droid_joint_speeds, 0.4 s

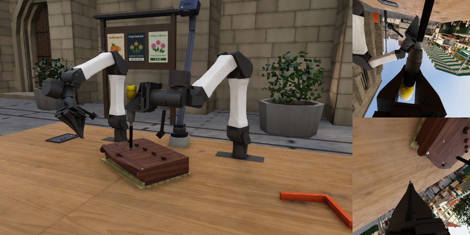R joints -11 -3 116 45 54 -13, 370 -268 107, 41 52 -75, -26 86 45, 2. L joints 31 4 124 -41 34 1, 361 -48 231, 4 -100 3, 100 5 3, 29. Camera 1119 433 368, -91 -37 -19, -38 93 1

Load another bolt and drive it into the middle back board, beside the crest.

[0.50, 0.35, -0.26, -0.02, -0.33, 0.73, 1.00, 0.00, 0.00, 0.00, 0.00, 0.00, 0.00, 0.68]
